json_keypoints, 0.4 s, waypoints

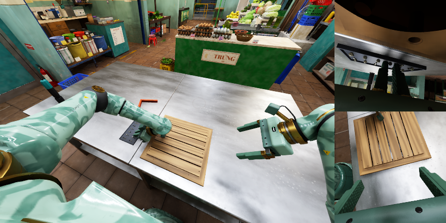R 460 -137 192, 1 59 -81, 100 -3 -1, 110. L 418 333 18, -11 78 -62, -99 -14 0, 10. Base. Head 23 46. Camera 162 31 562, 64 27 -71, 39 -92 0
{"right": {"points": [458.8, -207.5, 289.1, 395.5, -135.1, 192.4, 525.1, -138.9, 191.6]}, "left": {"points": [432.1, 239.0, 92.3, 403.7, 330.3, 18.3, 433.2, 334.7, 18.3]}, "base": [0.0, 0.0, 0.000], "head": [0.404, 0.796]}

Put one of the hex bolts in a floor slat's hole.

{"right": {"points": [459.0, -207.3, 289.0, 395.6, -134.9, 192.3, 525.2, -138.7, 191.5]}, "left": {"points": [432.0, 240.1, 91.7, 407.8, 331.4, 16.9, 429.5, 334.6, 16.9]}, "base": [0.0, -0.1, 0.000], "head": [0.406, 0.795]}
